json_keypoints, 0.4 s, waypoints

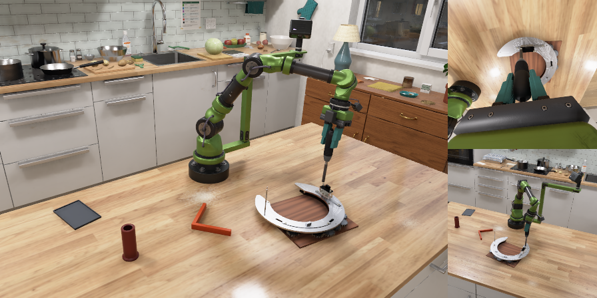R 409 220 241, 0 -16 -99, 100 0 0, 31. Camera 1101 -796 747, -71 56 -42, 61 79 3
{"arm": {"points": [409.4, 239.2, 359.4, 383.7, 219.8, 241.1, 434.3, 219.8, 240.9]}}

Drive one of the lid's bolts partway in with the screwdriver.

{"arm": {"points": [410.2, 240.4, 358.0, 399.8, 220.9, 239.6, 419.9, 220.9, 239.5]}}
